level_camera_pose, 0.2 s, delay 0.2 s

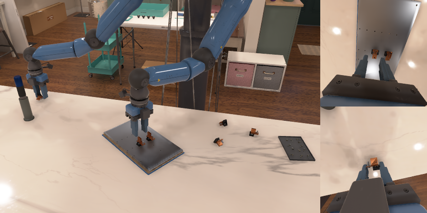R -618 722 1304, 0 100 0, -94 0 34, 35. L -80 660 907, -3 100 0, 78 2 63, 34. Camera 747, 0 52 85, 100 0 0
R345681576500600500406500534035 L480665477497600500578502563034

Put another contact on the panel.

R352670570501600492403503526026 L472660476472596495589528535026
